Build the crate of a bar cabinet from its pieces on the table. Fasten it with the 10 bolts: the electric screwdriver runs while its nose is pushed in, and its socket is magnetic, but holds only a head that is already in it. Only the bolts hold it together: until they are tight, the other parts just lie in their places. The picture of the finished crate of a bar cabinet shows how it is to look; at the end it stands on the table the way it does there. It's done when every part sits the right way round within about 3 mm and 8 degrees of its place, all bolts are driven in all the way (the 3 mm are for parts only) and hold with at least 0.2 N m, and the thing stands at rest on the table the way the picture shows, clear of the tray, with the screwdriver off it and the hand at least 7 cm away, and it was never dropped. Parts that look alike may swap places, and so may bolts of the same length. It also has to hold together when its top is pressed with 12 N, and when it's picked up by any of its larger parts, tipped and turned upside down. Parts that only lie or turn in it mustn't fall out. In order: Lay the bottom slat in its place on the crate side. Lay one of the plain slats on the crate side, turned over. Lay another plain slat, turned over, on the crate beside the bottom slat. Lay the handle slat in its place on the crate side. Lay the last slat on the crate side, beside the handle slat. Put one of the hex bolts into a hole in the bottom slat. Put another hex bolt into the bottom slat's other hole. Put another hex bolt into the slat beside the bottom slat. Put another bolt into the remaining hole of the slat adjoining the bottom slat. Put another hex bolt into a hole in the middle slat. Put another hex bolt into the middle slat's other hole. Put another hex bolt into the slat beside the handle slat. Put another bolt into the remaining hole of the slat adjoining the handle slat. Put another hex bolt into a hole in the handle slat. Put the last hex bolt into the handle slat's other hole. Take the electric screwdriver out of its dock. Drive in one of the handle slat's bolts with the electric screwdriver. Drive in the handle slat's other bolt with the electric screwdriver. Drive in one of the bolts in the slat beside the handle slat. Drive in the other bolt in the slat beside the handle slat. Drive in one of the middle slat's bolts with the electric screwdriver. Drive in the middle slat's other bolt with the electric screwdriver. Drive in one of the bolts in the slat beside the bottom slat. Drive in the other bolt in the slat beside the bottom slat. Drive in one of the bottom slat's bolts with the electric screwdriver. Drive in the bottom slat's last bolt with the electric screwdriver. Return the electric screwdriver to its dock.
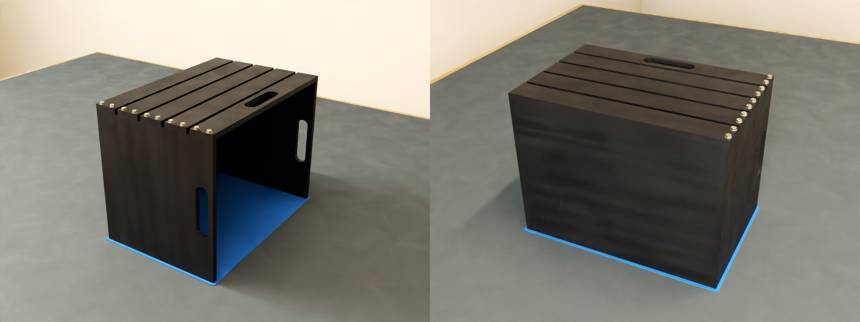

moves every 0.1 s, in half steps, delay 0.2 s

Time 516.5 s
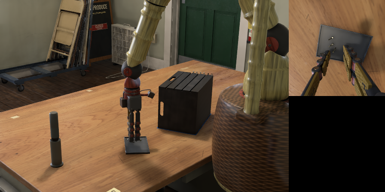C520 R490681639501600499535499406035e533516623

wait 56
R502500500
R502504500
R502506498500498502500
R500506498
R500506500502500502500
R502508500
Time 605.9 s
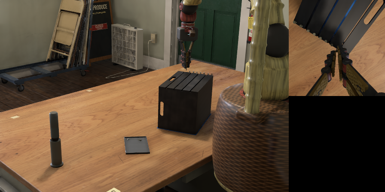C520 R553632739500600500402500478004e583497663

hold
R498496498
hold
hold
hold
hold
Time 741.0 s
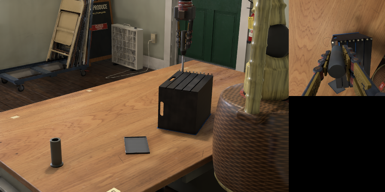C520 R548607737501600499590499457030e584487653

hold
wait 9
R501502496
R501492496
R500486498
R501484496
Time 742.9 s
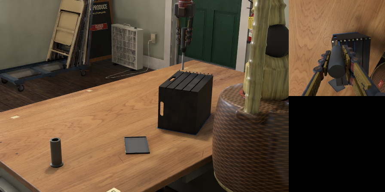C520 R548603737501600499590499457030e585485652

R482496506
R487498503
hold
R501496496
R501496496
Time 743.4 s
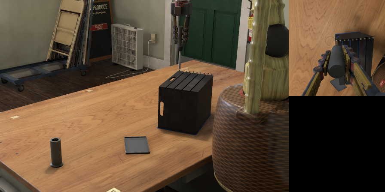C520 R544603739501600499590499457030e583486653

hold
hold
hold
hold
hold
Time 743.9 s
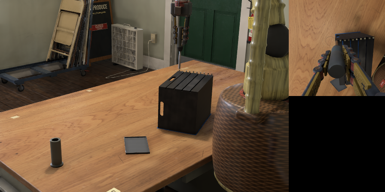C520 R544603739501600499590499457030e583487653

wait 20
R503498497
R502500498
R502500498
R500500498
R501500496
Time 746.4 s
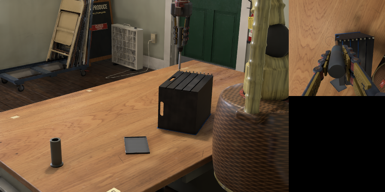C520 R544604739501600499590499457030e583487653

R501500496
R501500496
hold
hold
hold
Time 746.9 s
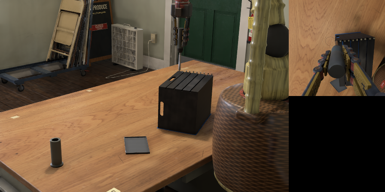C520 R544605739500600499590499457030e583487654

hold
hold
hold
hold
hold
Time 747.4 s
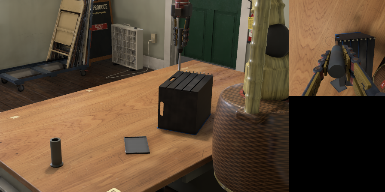C520 R544605739500600499590499457030e583487654

hold
hold
hold
hold
hold
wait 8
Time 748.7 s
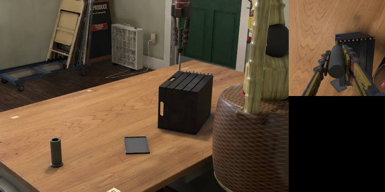C520 R544605739500600499590499457030e583487654

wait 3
R501498496
R501502496
R501506496
R501508496
R501508496
hold
R501506496
R501508496
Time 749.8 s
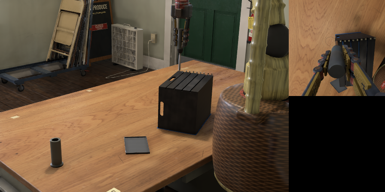C520 R544606739500600499590499457030e583487654

hold
hold
R501506494
R501508494
hold
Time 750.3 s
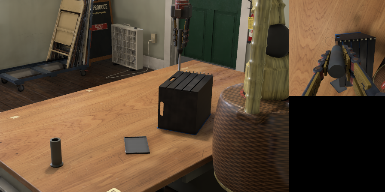C520 R544606739500600499590499457030e582488654

hold
hold
R501508496
hold
R501508494
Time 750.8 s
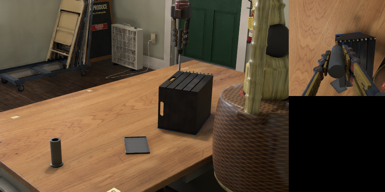C520 R544606739501600500590499457030e582488654

hold
hold
R501508496
hold
hold
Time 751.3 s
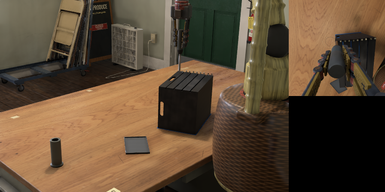C520 R544606739501600500590499457030e582488654

R501508494
hold
hold
hold
hold
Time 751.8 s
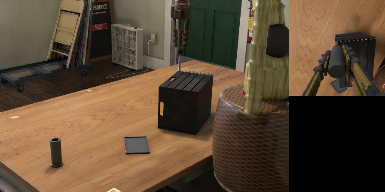C520 R544607739501600500590499457030e582488654

R501508494
hold
hold
R501508496
hold
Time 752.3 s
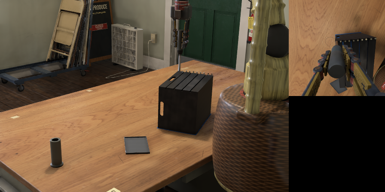C520 R544607739501600500590499457030e582488654

hold
R501508494
hold
hold
hold
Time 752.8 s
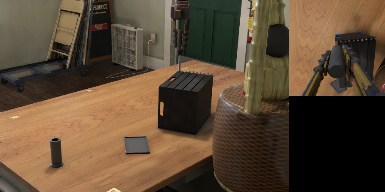C520 R544607739501600499590499457030e582488655

hold
R501508494
hold
R501508494
hold
